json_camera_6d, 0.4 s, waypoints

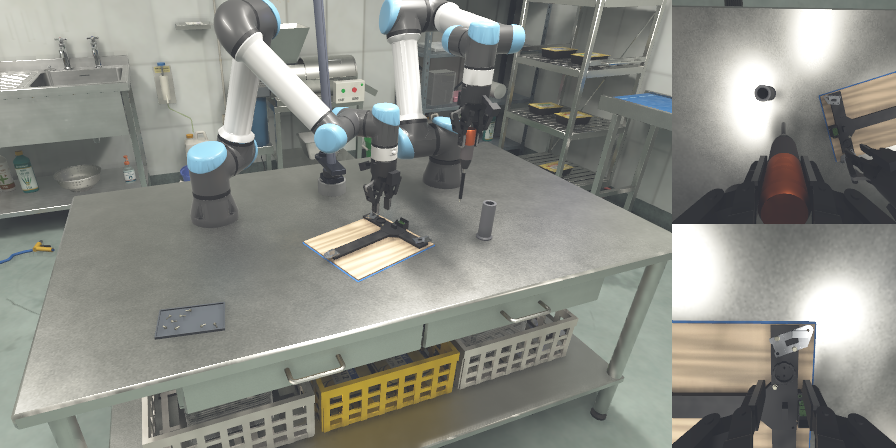R 137 -60 1418, 0 88 48, 78 -30 55, 39. L 370 -239 1310, -1 89 47, -93 16 -32, 35. Camera 700, 0 -88 -48
{"right": {"position": [0.137, -0.060, 1.418], "rotation": [-0.623, -0.376, 0.686, 0.782, -0.301, 0.545], "gripper": 0.039}, "left": {"position": [0.370, -0.239, 1.310], "rotation": [0.355, 0.437, -0.826, -0.935, 0.160, -0.317], "gripper": 0.035}}

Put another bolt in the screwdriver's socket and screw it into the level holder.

{"right": {"position": [0.137, -0.059, 1.418], "rotation": [-0.621, -0.376, 0.687, 0.783, -0.303, 0.542], "gripper": 0.039}, "left": {"position": [0.375, -0.220, 1.323], "rotation": [0.356, 0.437, -0.826, -0.935, 0.168, -0.314], "gripper": 0.000}}
